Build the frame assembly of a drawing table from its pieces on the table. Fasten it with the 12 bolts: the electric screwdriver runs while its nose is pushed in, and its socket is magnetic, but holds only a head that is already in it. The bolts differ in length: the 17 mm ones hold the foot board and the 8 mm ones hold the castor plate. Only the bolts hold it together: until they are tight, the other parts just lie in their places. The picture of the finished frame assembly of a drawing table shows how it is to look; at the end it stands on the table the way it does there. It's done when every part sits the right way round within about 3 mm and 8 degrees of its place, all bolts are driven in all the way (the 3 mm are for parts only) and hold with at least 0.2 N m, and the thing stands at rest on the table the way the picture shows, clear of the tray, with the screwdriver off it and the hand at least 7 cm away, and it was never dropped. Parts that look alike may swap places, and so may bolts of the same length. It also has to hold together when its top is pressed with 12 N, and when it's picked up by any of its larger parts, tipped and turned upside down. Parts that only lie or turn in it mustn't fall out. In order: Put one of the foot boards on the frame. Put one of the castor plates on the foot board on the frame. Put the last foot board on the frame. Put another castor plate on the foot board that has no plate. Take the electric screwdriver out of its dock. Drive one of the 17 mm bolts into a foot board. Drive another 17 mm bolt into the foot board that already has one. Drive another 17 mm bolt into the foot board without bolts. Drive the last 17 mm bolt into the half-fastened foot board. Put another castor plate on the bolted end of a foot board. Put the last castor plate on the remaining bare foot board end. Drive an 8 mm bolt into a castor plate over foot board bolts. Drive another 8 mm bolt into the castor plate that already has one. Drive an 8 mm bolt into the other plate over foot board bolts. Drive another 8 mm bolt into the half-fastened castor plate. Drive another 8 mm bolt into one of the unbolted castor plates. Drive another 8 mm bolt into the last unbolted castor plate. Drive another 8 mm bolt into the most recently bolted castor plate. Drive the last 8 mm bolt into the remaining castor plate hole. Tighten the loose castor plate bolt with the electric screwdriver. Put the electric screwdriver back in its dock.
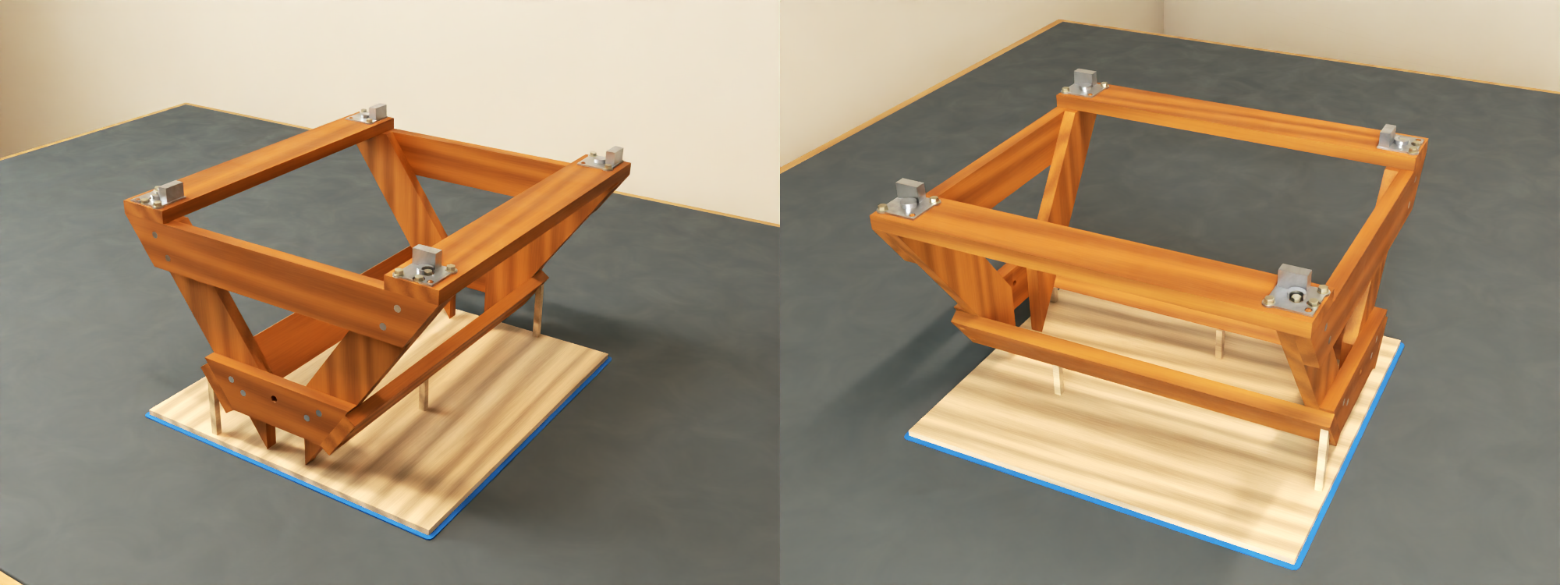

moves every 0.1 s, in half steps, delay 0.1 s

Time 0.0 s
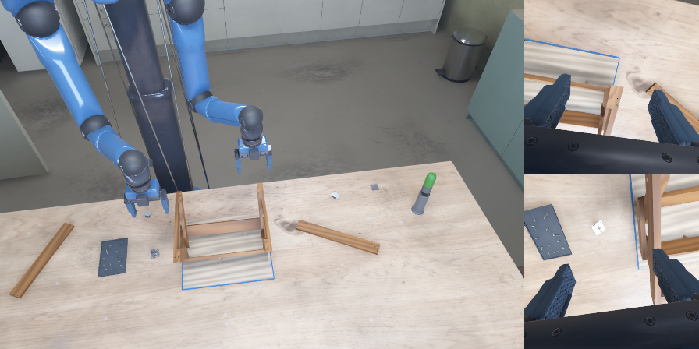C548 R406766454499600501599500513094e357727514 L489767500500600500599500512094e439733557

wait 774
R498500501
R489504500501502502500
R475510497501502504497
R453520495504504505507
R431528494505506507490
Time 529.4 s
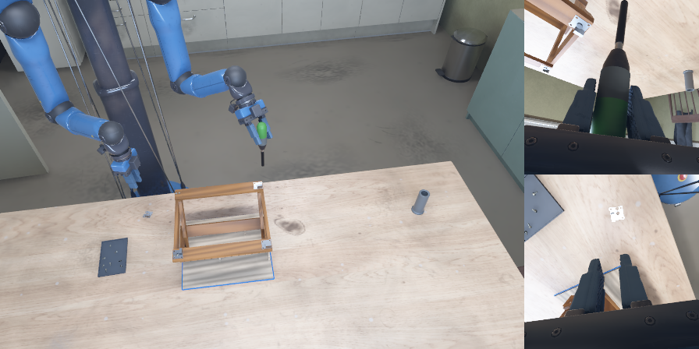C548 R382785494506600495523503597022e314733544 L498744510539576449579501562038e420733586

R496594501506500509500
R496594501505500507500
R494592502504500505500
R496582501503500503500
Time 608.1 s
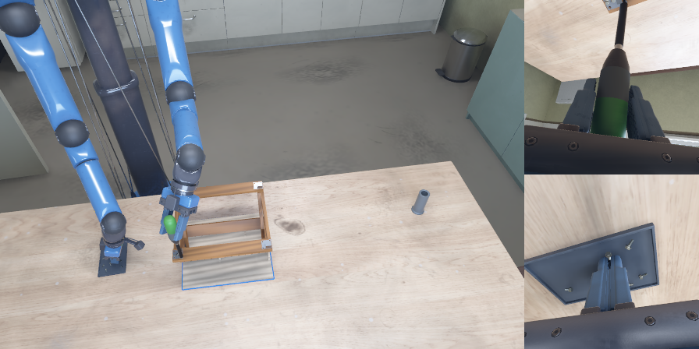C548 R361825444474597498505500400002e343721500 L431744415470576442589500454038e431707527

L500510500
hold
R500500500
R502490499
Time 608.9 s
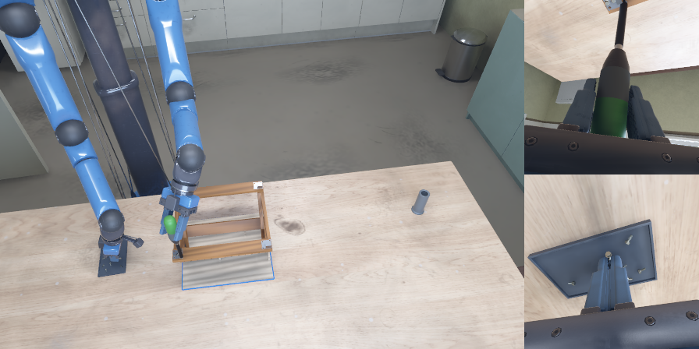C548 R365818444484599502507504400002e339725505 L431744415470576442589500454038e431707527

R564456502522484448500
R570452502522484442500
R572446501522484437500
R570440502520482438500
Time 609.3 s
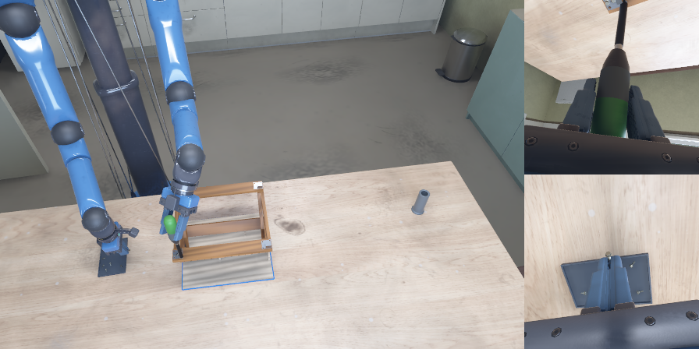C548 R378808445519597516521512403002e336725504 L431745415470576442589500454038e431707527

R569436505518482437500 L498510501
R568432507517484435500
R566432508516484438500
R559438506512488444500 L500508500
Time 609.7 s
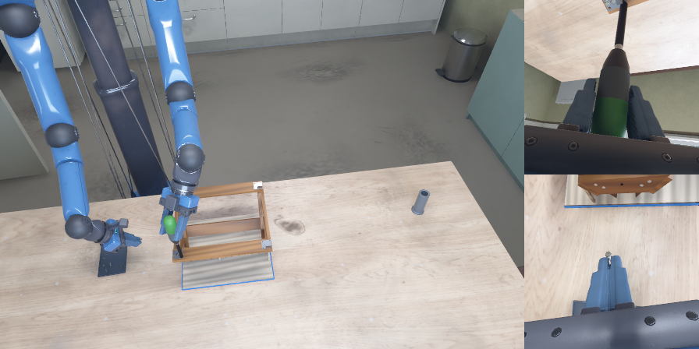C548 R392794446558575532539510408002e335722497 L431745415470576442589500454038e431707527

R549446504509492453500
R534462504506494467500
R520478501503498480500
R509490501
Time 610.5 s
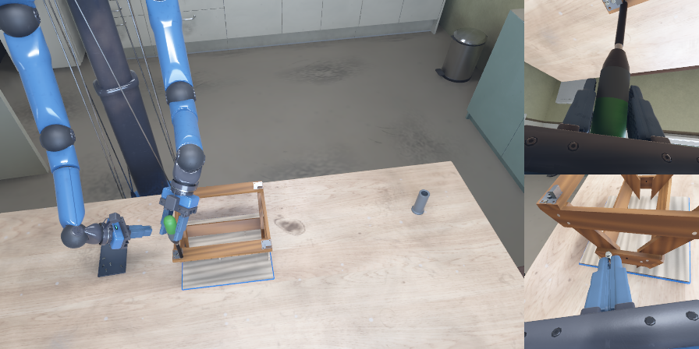C548 R402783447577550540546500411002e335719492 L431745415470576442589500454038e431707527

hold
hold
hold
hold
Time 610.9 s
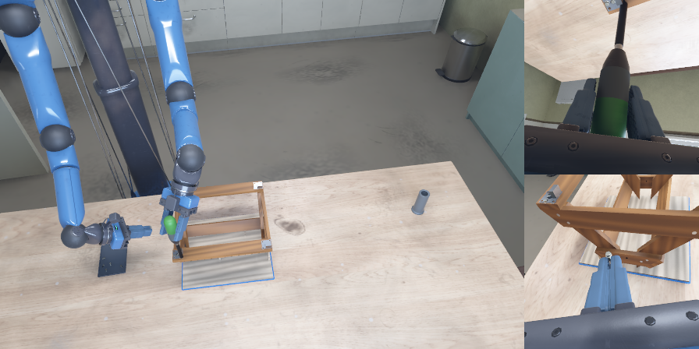C548 R402783447577550540546500411002e335719492 L431745415470576442589500454038e431707527

hold
hold
hold
hold
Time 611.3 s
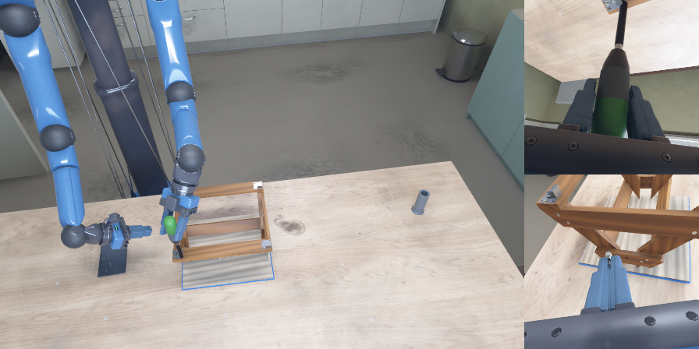C548 R402783447577550540546500411002e335719492 L431745415470576442589500454038e431707527

hold
hold
hold
hold
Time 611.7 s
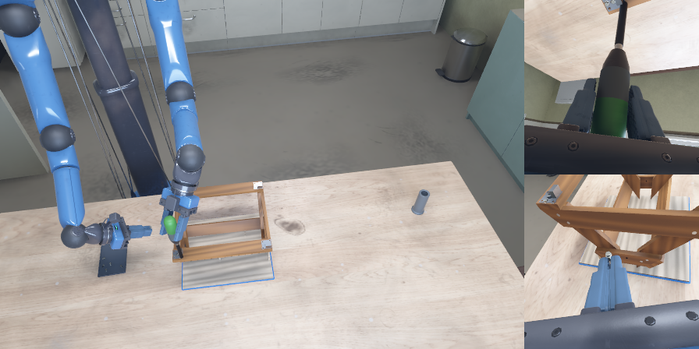C548 R402783447577550540546500411002e335719492 L431745415470576442589500454038e431707527

hold
hold
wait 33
L500506500
L498498501
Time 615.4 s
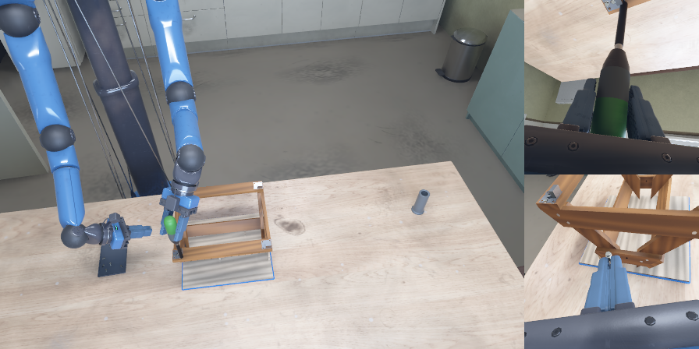C548 R402783447577550540546500411002e335719492 L431745415470576442589500454038e431707527

L498488501
L498478501
L497462503
L485456517503496501500
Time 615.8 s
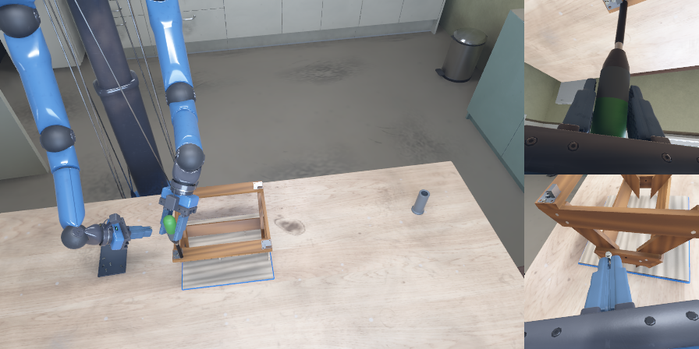C548 R403784447577550540546500411002e335719492 L431741415470576443589500454038e430707527

L468462532504490500500
L447480551506480500500
L435498567507474501500
L429502574504470500500
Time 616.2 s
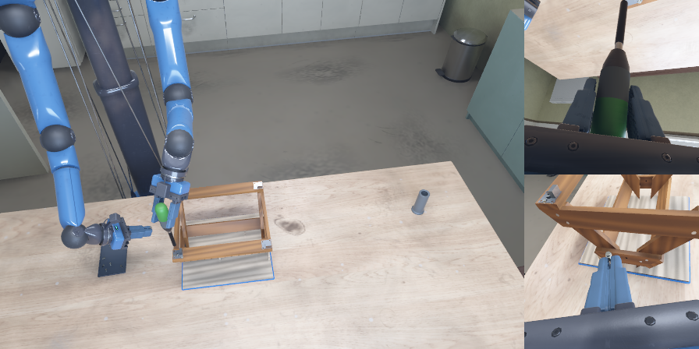C548 R402783447577550540546500411002e335719492 L421737426478579443594502466038e423715535

L430498573500470500500
L432496573496472500500
L438498566491476499500
L456516546492484501500
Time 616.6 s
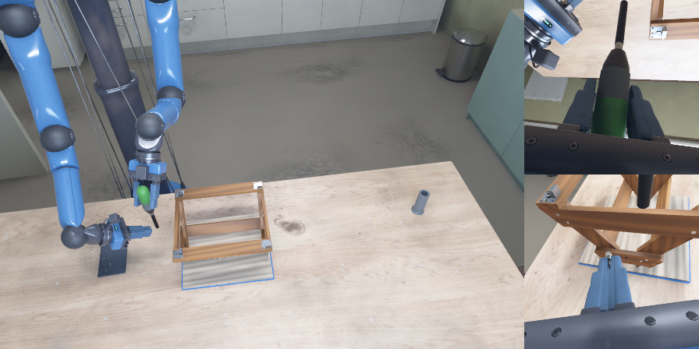C548 R402783447577550540546500411002e335719492 L408736440490578438599501485038e414725551

L477534524496492500500
L491536510498496501500
L499528503
L500514500
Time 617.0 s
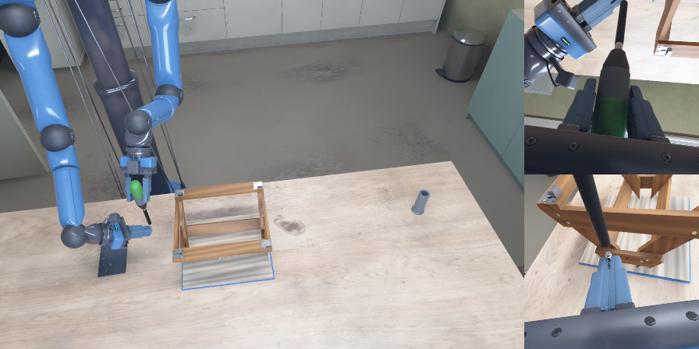C548 R402783447577550540546500411002e335719492 L403743444493576435600501491038e413728557

R499498503
R499496503
hold
hold
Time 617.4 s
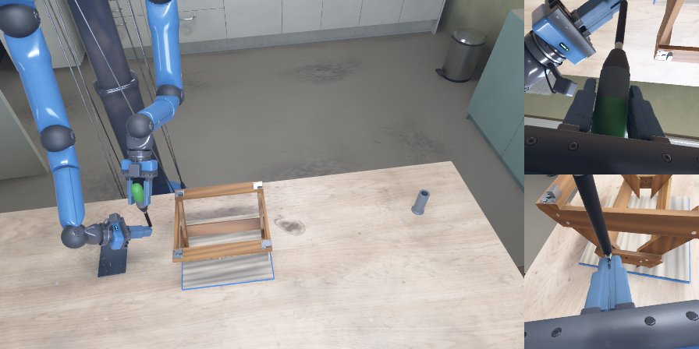C548 R402783447577550540546500411002e335719492 L404744444493576435600501491038e413728557

hold
hold
hold
hold
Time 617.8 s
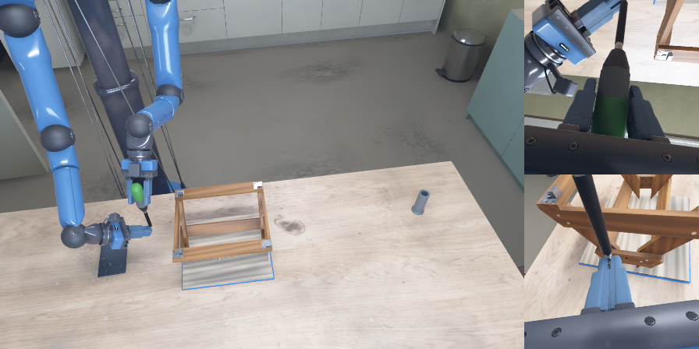C548 R402783447577550540546500411002e335719492 L404744444493576435600501491038e413728557

hold
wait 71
L498500501
L498502501
hold
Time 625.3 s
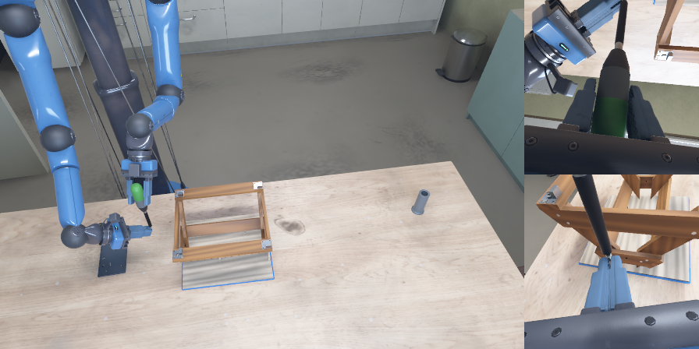C548 R402783447577550540546500411002e335719492 L403744444493576435600501491038e413728557

L501502502
hold
L499500503
L499500503
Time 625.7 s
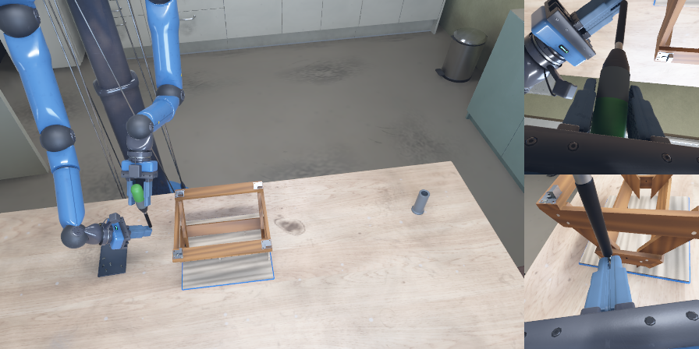C548 R402783447577550540546500411002e335719492 L403745444493576435600501491038e413728558

hold
L499500503
L499502503
L499502503502506499500
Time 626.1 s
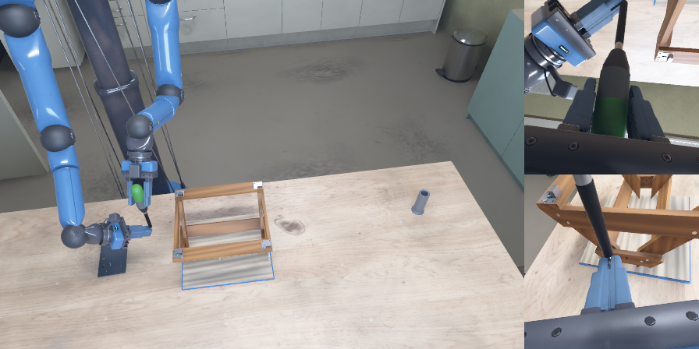C548 R402783447576551540546500411001e335719493 L403745444493575435600501491038e413728558

L499500503502510499500
L499500503500512500500
L499500503500512500500
L499498503500512500500
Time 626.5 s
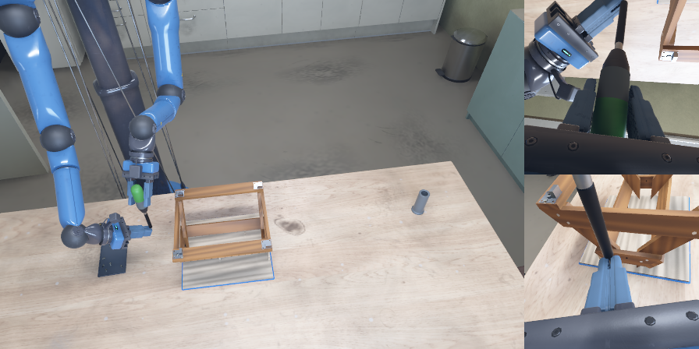C548 R402783447576550540546500411002e335719493 L403746444487575435598501482038e414728558

L498498501502510499500
L498498501502506499500
hold
hold
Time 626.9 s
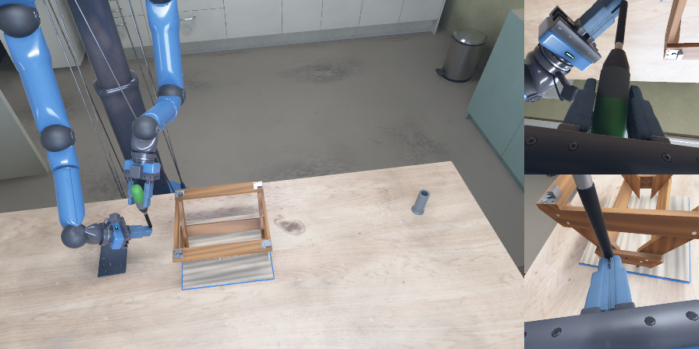C548 R402783447576550540546500411002e335719493 L403746444485575436597501478038e415728557

L501498502
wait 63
R500500500500500500514
R500500500500500500507
hold
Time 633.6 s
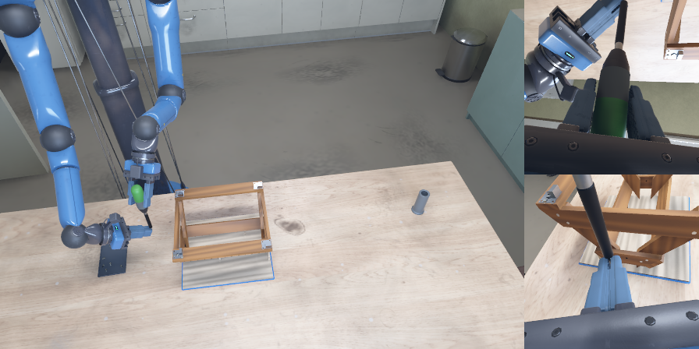C548 R402783447576550540546500411002e335719492 L403746444485575436597501478038e415728558

hold
hold
L499486503
L500472500
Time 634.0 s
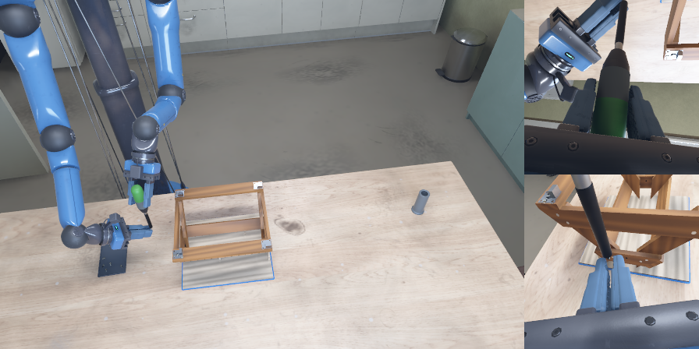C548 R402783447576550540546500411007e335719492 L403745445485576437597501478038e415728557

L512462487502498499500
L529458471504498500500
L551470449504500500500
L567484432504500499500
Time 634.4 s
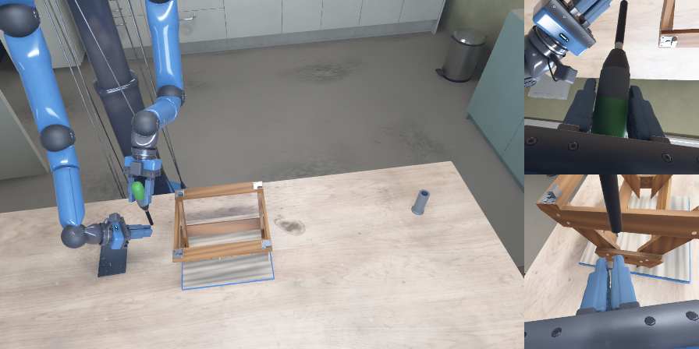C548 R402783447577550540546500411007e335719492 L409737438485577438598501478038e417723548

R496506500494496502500 L573484423499500498500
R487512501486490503500 L569480425496502500500
R474520500475482508500 L553496444496502500500
R462530498464472512500 L536514466496498500500
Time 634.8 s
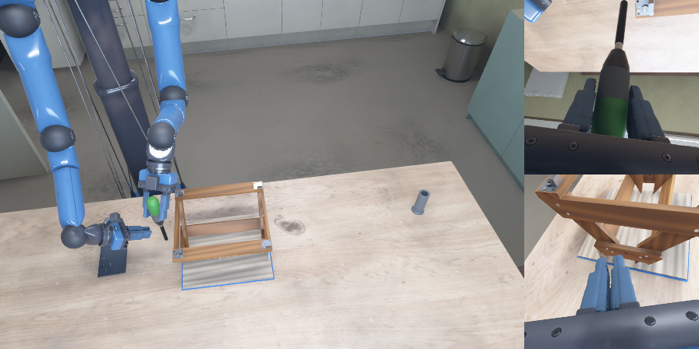C548 R398787446570560540556490417007e335719493 L424737421485577438597501477038e423715535

R453536495456466514500 L516524487
R445542492452462515500 L504524499497500499500
R442544489453460517500 L497518503
R444544488452458519500
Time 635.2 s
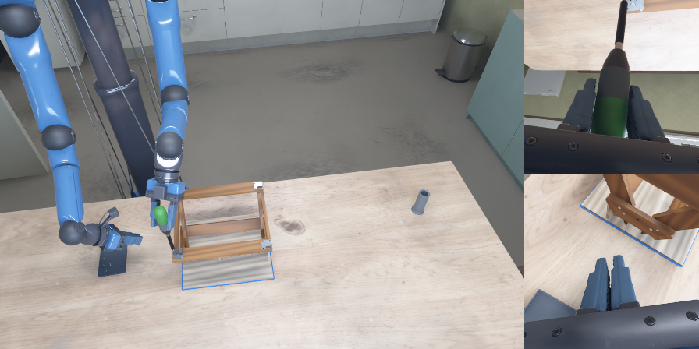C548 R386797444550580533579473444008e334721496 L425741420485576436598500478038e423715535

R445544488452458519500
R446544489453458517500
R446540489453458517500 L501496502
R448538489454458519500
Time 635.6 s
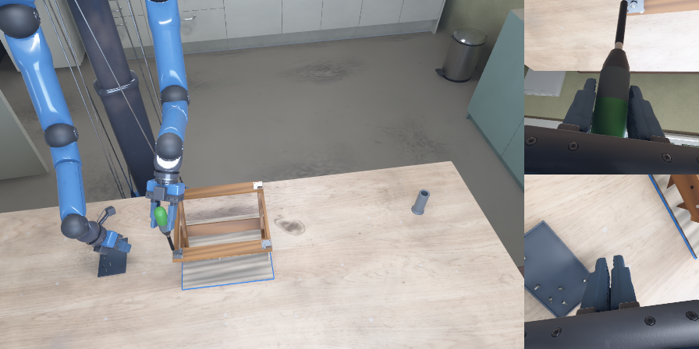C548 R374806442531594514594472483008e332726505 L425741420485576437598500478038e423715535

R449534486454456519500
R451532485454456521500
R451530485454456521500
R454530486457458522500
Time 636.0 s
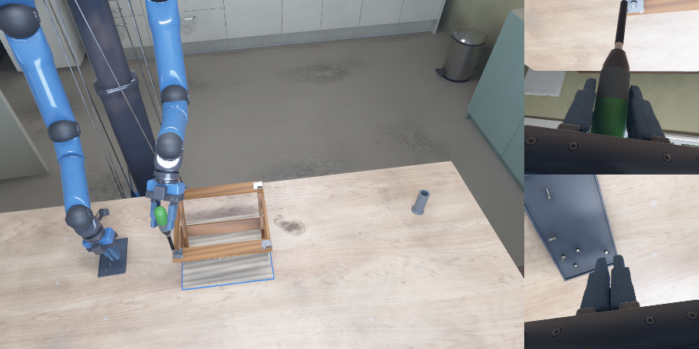C548 R363813438515598488596488524008e329730515 L425741420485576436598500478038e423715535

R465534488466466518500
R478538494478478511500
R488534498489490504500
R497526499
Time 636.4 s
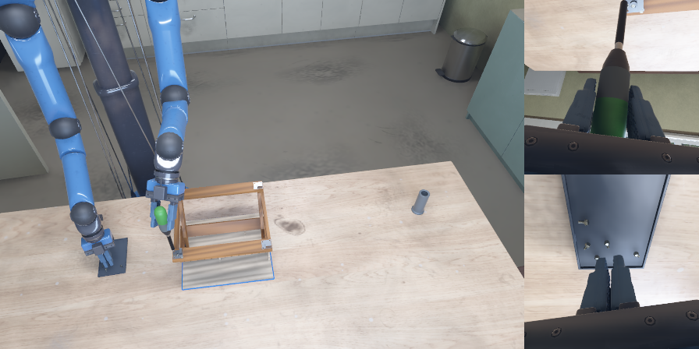C548 R359821437511597477592499539007e327731520 L425741420485576436598500478038e423715535

R502514499498500501500
R501504502
hold
hold
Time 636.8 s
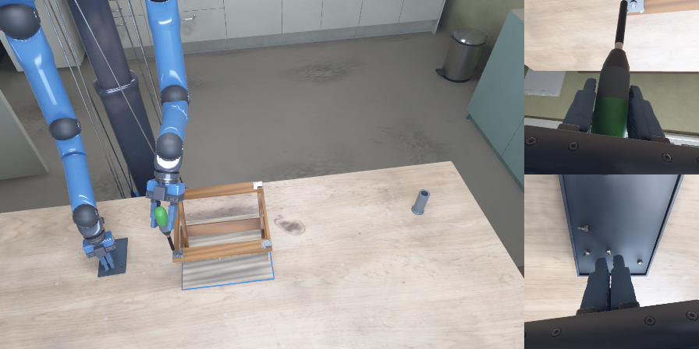C548 R359823437510597476592500539007e328731519 L425741420485576436598500478038e423715535

hold
hold
hold
hold
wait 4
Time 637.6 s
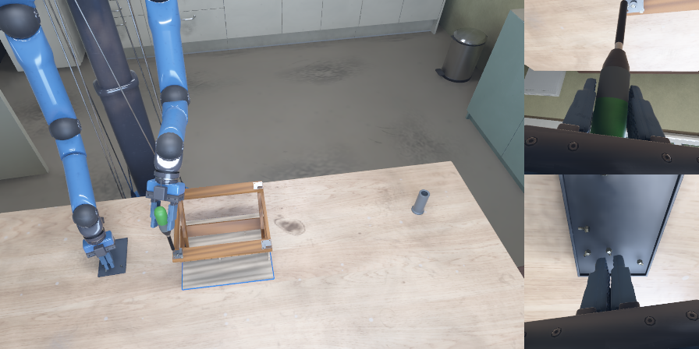C548 R359823437510597476592500539007e328731519 L425741420485576436598500478038e423715535

hold
hold
hold
hold
hold
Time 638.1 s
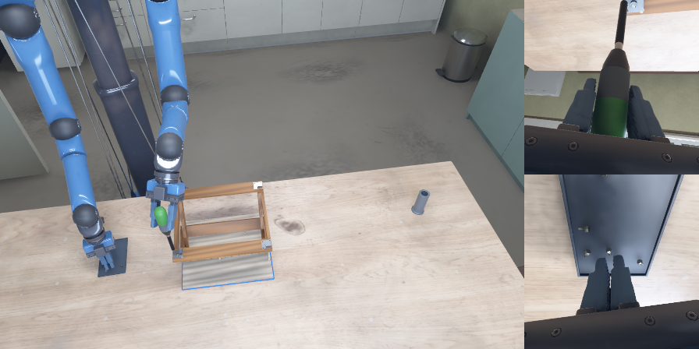C548 R359823437510597476592500539007e328731519 L425741420485576436598500478038e423715535

hold
hold
hold
hold
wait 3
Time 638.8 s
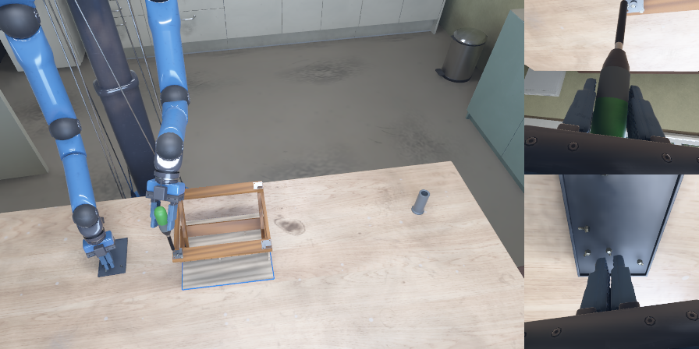C548 R359823437510597476592500539007e328731519 L425741420485576436598500478038e423715535

hold
hold
hold
hold
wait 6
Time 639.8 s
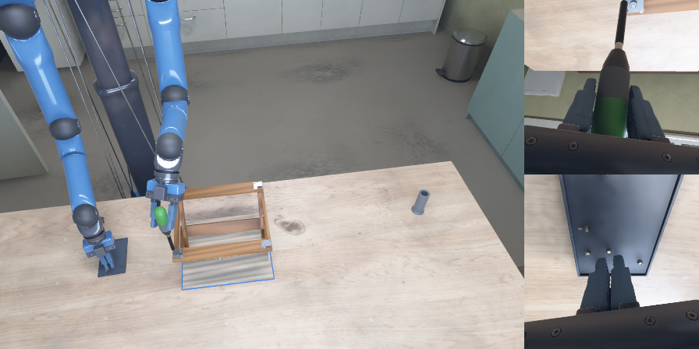C548 R359823437510597476592500539007e328731519 L425741420485576436598500478038e423715535

hold
hold
hold
hold
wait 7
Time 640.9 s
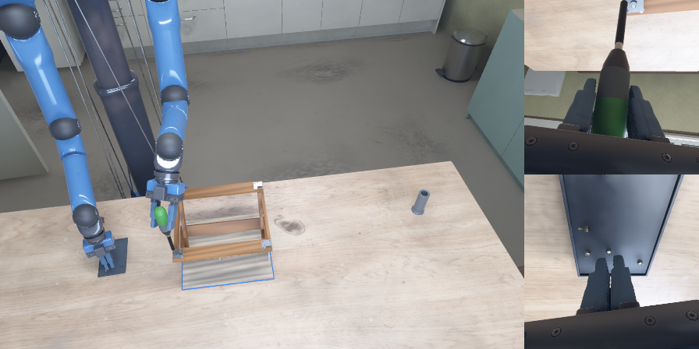C548 R359823437510597476592500539007e328731519 L425741420485576436598500478038e423715535

hold
hold
hold
hold
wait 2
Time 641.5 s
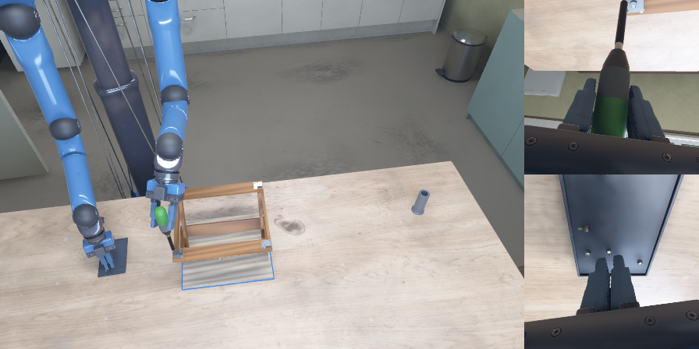C548 R359823437510597476592500539007e328731519 L425741420485576436598500478038e423715535

hold
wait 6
R502502499 L499500503
R503506501500498500500 L499502503
R503508501 L499504503
